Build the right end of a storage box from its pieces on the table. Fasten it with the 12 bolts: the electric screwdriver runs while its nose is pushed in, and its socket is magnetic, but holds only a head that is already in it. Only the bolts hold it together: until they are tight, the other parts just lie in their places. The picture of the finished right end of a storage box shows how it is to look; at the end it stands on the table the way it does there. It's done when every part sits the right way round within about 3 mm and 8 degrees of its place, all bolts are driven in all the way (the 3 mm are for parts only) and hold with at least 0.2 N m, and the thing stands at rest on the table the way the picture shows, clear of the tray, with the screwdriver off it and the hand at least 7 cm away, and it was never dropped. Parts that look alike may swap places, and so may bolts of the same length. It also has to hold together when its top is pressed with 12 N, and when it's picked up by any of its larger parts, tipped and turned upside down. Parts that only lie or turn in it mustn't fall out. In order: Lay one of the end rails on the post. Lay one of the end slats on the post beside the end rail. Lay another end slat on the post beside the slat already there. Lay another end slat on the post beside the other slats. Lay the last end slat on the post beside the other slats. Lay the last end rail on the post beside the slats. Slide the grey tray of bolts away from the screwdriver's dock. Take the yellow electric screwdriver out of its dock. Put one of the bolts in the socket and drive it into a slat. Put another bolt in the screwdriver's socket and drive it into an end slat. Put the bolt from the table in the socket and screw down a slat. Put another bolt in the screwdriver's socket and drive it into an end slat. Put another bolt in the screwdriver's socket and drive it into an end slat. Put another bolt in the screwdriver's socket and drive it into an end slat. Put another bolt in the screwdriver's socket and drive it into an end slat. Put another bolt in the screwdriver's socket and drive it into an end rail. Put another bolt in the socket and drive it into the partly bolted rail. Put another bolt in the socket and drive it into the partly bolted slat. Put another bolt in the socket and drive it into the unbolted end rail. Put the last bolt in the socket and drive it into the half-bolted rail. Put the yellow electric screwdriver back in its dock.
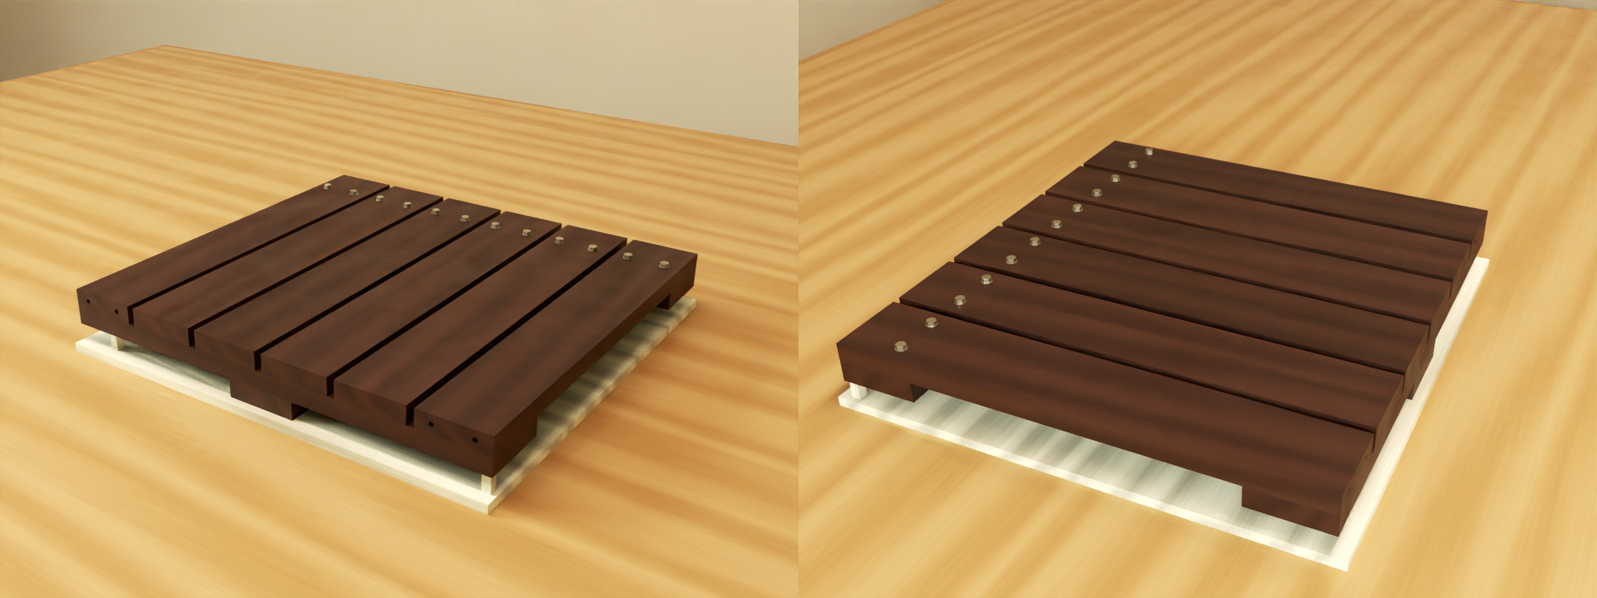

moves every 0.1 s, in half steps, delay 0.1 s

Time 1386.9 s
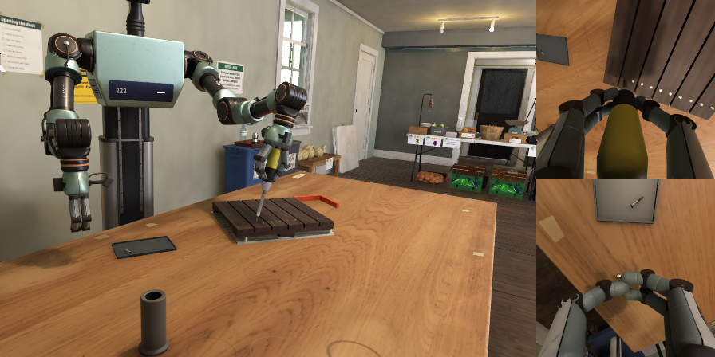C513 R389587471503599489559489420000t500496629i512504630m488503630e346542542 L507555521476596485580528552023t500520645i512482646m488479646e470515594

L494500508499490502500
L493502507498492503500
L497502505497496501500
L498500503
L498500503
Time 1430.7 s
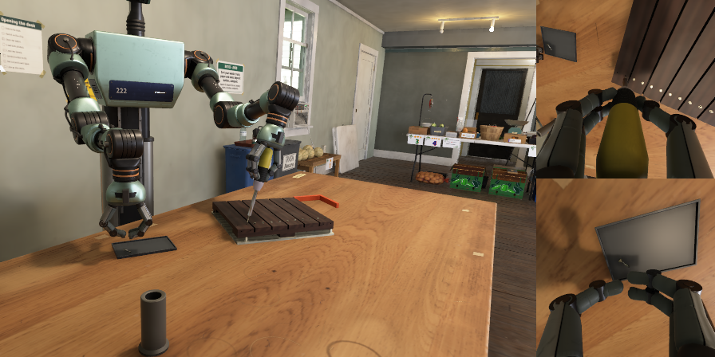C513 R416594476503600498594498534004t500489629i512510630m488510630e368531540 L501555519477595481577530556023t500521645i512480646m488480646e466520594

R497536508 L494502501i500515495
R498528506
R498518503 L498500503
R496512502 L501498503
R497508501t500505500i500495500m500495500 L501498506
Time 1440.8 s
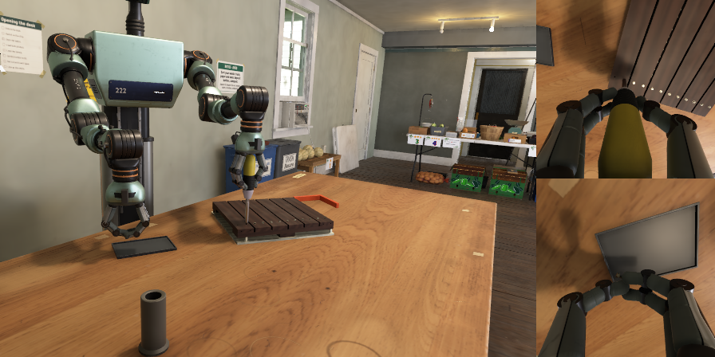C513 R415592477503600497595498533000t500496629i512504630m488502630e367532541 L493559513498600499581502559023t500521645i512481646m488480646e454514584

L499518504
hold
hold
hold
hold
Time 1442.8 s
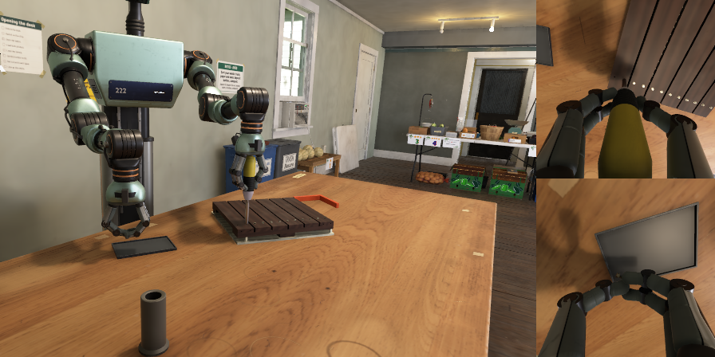C513 R415592477503600497595498533000t500496629i512504630m488502630e368532541 L493560513498600499581502559023t500521645i512481646m488480645e455514584

L499518504
hold
hold
hold
L499518504
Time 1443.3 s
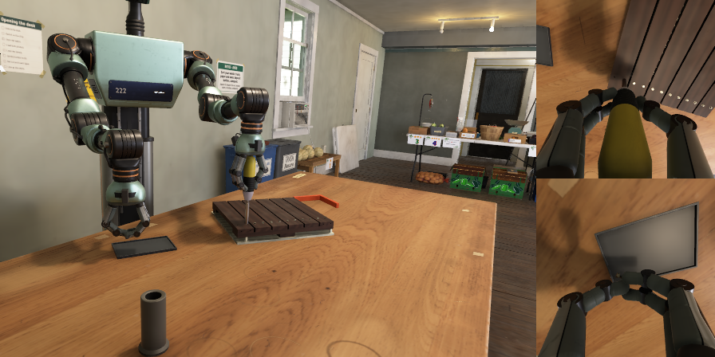C513 R415592477503600497595498533000t500496629i512504630m488502630e368532541 L493560513498600499581502559023t500521645i512481646m488480646e455514584

hold
L499518504
hold
L499518504
hold
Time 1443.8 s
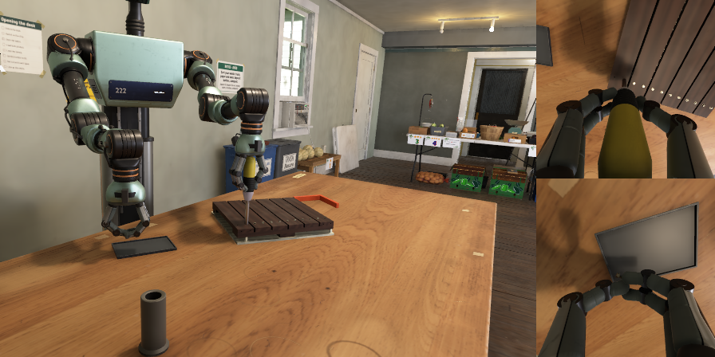C513 R415592477503600497595498533000t500496629i512504630m488502630e368532541 L493560513498600499581502559023t500521645i512481646m488480646e455514584

L499518504
hold
L499518504
hold
L499518504
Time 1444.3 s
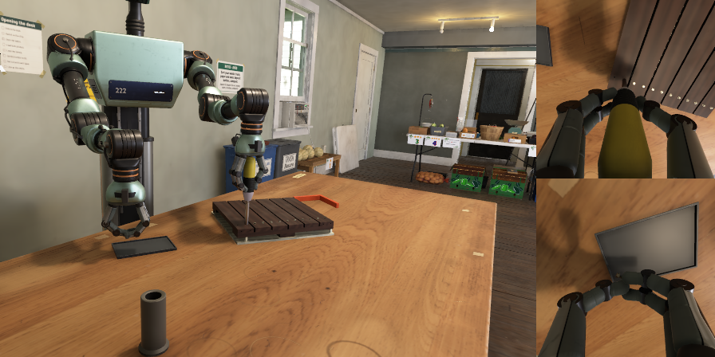C513 R415592477503600497595498533000t500496629i512504630m488502630e368532541 L493560513498600499581502559023t500521645i512481646m488480646e455514584

Li500516494
L499520504
hold
L499518504
hold
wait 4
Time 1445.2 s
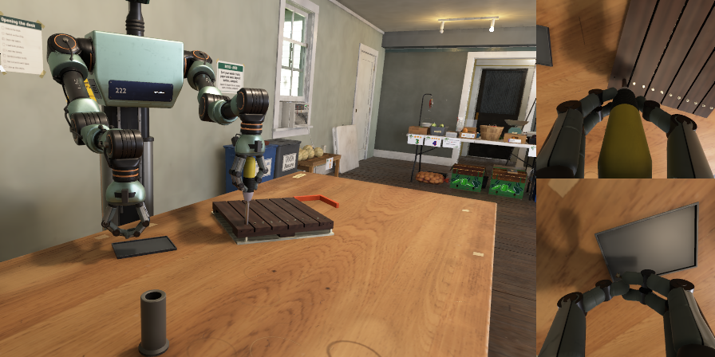C513 R415592477503600497595498533000t500496629i512504630m488502630e368532541 L493561513498600499581502559023t500521645i512481646m488480646e455514584

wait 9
L499514504502502501500
L499510504
L499506504501502503500
L498500506499504502500
L498496506
L497494505500502500500
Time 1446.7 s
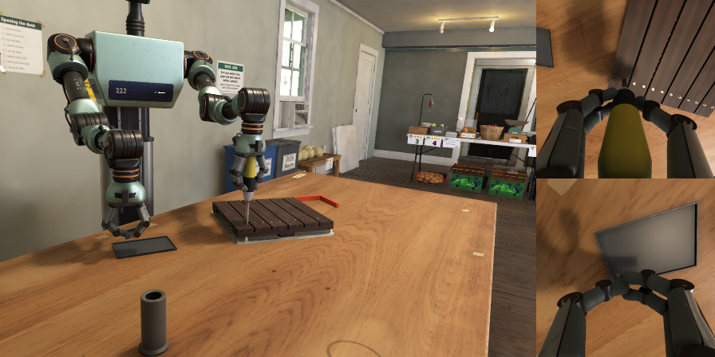C513 R415592477503600497595498533000t500496629i512504630m488502630e367532541 L493560513497600499582503557023t500521645i512481646m488480646e455514584

L498492503502502501500
L501486503
L502472501
L503460499
L501460498
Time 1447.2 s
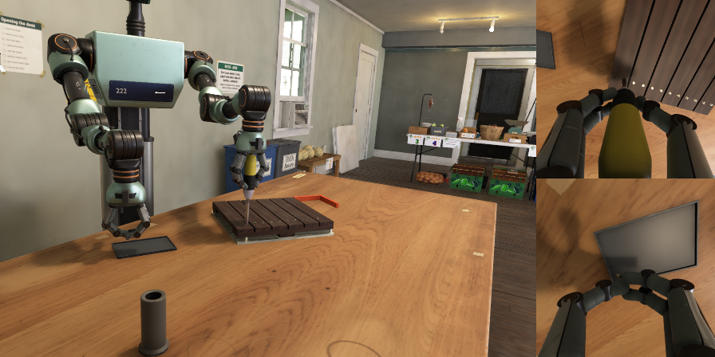C513 R415592477503600498595498533000t500496629i512504630m488502630e367532541 L493556512496600500583503556023t500521645i512481646m488480646e455512583

L502468497
L503482499
hold
hold
hold
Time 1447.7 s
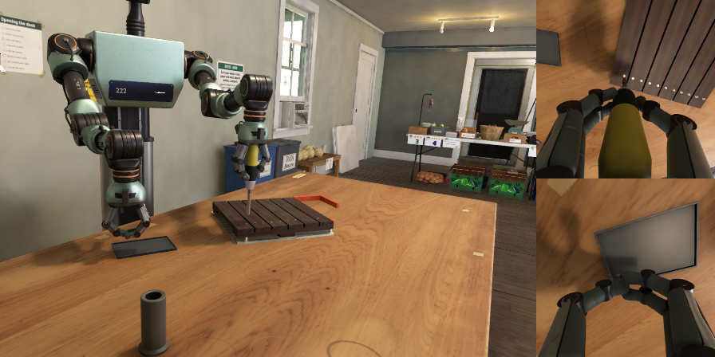C513 R415592477503600498595498533000t500496629i512504630m488502630e367532541 L494552512496600500583503556023t500521645i512481646m488480646e456509582

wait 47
Lm500517494
hold
R499498502501504498500 L493494503497500501500
R499496502501512496500 L484494499492500509500
R499494502504526491500 L468494493487500520500
R501494506509548482500 L448494485477500535500
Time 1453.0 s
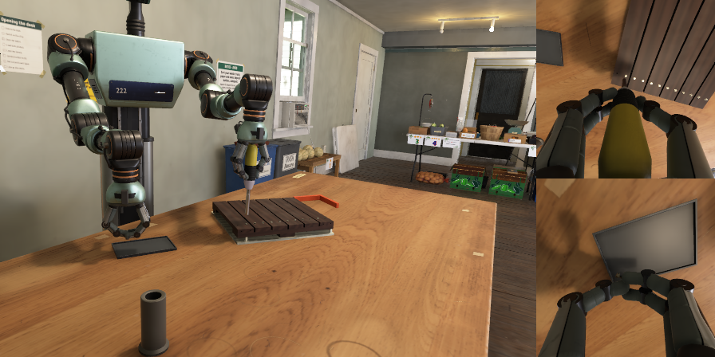C513 R415592477504600498596497529000t500496629i512504630m488502630e367532541 L493552511494600497583507556023t500521645i512481646m488480646e456511583

R502494504513564477500 L432498479467502546500
R501494506518572476500 L425504479464502551500
R503494507522572474500 L424514481463502552500
R503494507524572475500t500505496 L425524479463500552500
R503494507527572477500i500495497 L425532479464500551500
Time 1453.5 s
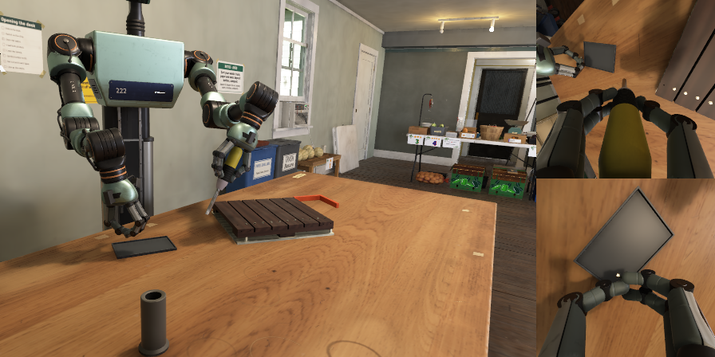C513 R417592479526597504591477467000t500496629i512504630m488502630e358537541 L474555505453583470570556545023t500521645i512481646m488480646e457523591

R503494507532572478500 L427538480465500549500
R503494507535568480500t500506496 L439538483470500542500
R503496507539570481500 L457530488476500532500
R506494506543572478500 L473518494484500521500
R503496507545568479500 L487506498
